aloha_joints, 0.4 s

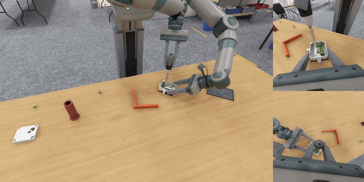R joints 95 -2 -108 115 -109 96 -31, 496 46 189, 42 -23 -88, -50 -87 -1, 33. L joints 61 28 -88 68 126 -82 70, 510 81 27, -61 -56 -57, -68 74 0, 74. Torso joints 743. Base. Camera 1032 -314 589, -69 23 -69, 32 95 0
[1.060, 0.493, -1.542, 1.185, 2.193, -1.427, 1.225, 0.58, 1.663, -0.034, -1.888, 2.011, -1.903, 1.671, -0.542, 0.25, 0.743, 0.000, 0.000, 0.000]

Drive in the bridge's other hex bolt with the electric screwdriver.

[1.059, 0.493, -1.542, 1.184, 2.194, -1.428, 1.225, 0.51, 1.662, -0.047, -1.898, 2.003, -1.905, 1.681, -0.539, 0.00, 0.743, 0.000, 0.000, 0.000]
